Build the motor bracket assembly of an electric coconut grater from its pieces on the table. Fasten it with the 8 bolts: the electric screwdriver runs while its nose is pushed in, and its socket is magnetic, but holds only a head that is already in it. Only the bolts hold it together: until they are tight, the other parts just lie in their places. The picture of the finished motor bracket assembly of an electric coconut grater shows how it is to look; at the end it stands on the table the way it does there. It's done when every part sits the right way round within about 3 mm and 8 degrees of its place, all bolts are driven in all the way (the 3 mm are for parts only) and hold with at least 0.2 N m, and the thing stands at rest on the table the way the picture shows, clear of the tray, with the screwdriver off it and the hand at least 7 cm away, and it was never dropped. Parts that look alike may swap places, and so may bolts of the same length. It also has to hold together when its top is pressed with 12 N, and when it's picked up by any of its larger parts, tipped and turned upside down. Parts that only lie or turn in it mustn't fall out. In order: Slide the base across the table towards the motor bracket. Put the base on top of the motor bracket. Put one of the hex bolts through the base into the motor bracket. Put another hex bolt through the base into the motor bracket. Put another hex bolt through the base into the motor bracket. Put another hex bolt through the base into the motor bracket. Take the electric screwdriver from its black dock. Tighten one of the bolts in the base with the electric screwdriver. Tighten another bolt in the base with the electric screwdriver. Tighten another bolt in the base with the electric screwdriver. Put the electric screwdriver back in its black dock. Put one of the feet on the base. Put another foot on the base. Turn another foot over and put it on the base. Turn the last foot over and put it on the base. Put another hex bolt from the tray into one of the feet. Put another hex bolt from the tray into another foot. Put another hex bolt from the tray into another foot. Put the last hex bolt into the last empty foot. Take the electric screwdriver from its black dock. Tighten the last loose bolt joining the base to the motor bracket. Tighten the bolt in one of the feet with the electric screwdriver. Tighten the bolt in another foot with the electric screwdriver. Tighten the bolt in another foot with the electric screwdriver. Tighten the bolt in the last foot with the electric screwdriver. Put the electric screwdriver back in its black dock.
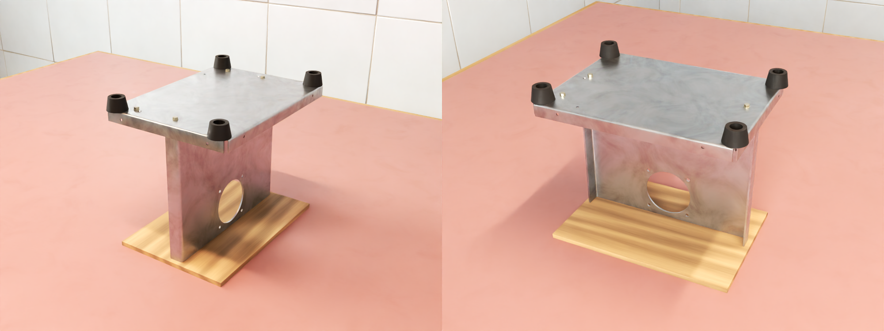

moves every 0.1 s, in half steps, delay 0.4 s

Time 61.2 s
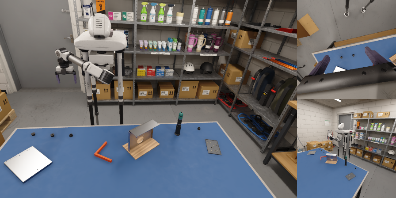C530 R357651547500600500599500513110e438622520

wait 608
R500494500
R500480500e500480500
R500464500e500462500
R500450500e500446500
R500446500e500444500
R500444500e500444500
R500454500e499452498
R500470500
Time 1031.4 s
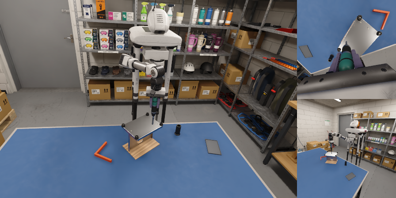C530 R519646465500600500401500514032e471599541

R452508458498540501500
R476504476498528501500
R488504488500518500500
R497500495500510500500
R499500498
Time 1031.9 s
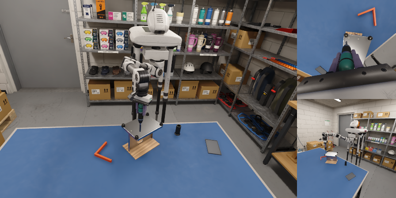C530 R501648449500600500416501554032e476602535

hold
hold
hold
hold
hold
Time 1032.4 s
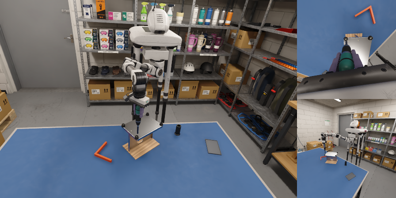C530 R499648448500600500421501561032e477603534

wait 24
R499498498500496500500
R500500496500488500500
R499504494500478500500
R496506491500472500500
R493506490500470500500
R496506491500472500500
R499508494498480501500
R501508497498488501500
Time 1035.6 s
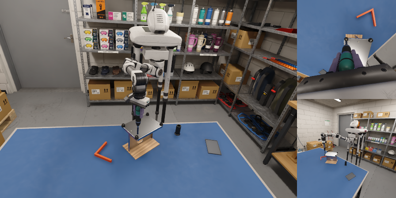C530 R499649446500600500414500550032e478604533

hold
hold
hold
hold
hold
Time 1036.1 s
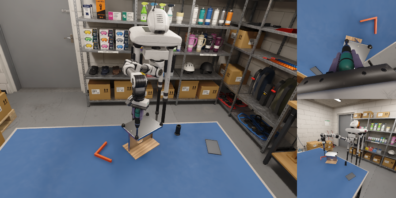C530 R498652445500600499407500536032e478606532

hold
hold
hold
hold
hold
hold
hold
hold
hold
hold
hold
hold
hold
hold
R499500503
R500502504
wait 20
R498498501
hold
R498500501
hold
hold
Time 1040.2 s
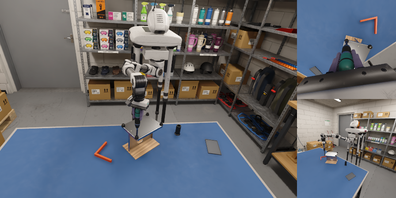C530 R498652445500600499407500537032e477606533

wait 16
R500498500
R500500500
R500502500
hold
R500500500
R500500500
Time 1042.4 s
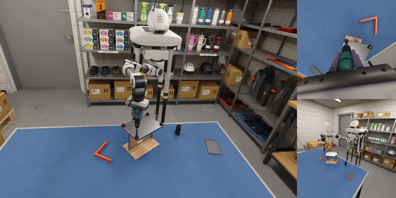C530 R498652445500600499407500537032e477606533

R500502500
R503502501
hold
hold
hold
